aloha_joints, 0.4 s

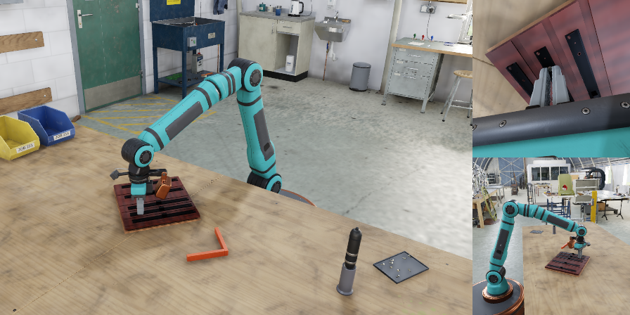R joints 10 14 100 0 65 -140, 766 -128 38, 0 -1 -100, -76 -65 1, 6. Base. Camera 1671 808 858, -77 -47 -43, -54 84 5
[0.176, 0.248, 1.739, -0.007, 1.129, -2.451, 0.05, 0.000, 0.000, 0.000]

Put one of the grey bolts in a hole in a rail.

[0.179, 0.259, 1.726, 0.010, 1.139, -1.581, 0.06, 0.000, 0.000, 0.000]
